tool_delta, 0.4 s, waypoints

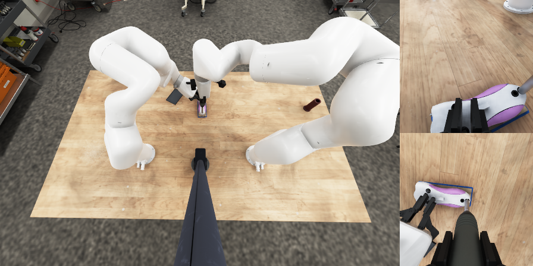R 13 580 428, 0 100 1, 15 1 -99, 32. L 0 715 523, 77 56 -29, -36 0 -93, 10. Camera 782, 0 93 36, 100 0 0

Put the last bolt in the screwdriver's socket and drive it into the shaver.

R501499501500499501488 L500500501
